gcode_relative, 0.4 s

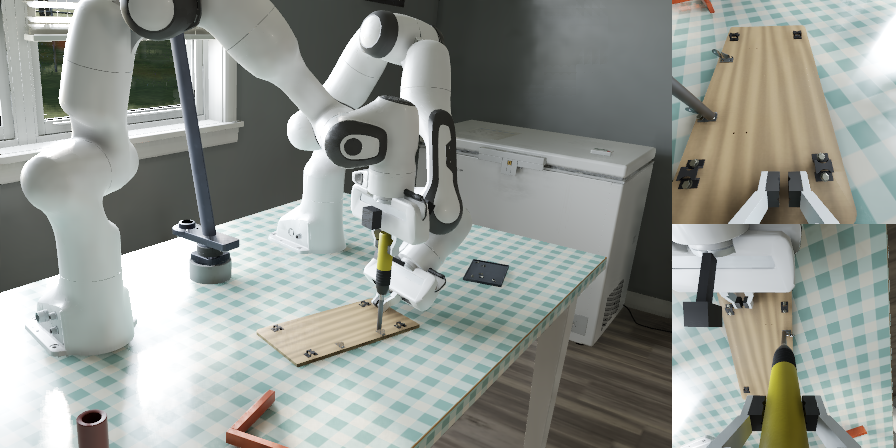R 471 18 198, -1 2 -100, 94 -34 -1, 29. L 415 111 23, -26 -73 -63, -94 34 -1, 7. Camera 1085 -1031 635, -55 78 -31, 81 59 5

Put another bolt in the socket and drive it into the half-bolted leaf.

T1 G91 G1 X-0.1 Y0.1 Z-3.2 A0.0 B0.0 C0.0 S0.0
T2 G91 G1 X0.0 Y0.1 Z-0.5 A0.0 B0.0 C0.0 S8.4
